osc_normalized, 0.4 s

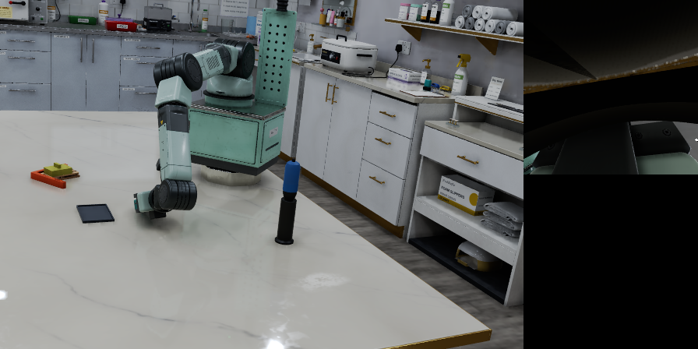R 429 -75 18, -51 -75 -42, 83 -56 -1, 6. Camera 1778 732 598, -90 -32 -29, -36 93 10

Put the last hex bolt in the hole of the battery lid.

[-0.011, -0.018, 0.053, 0.013, -0.013, 0.003, 1.00]
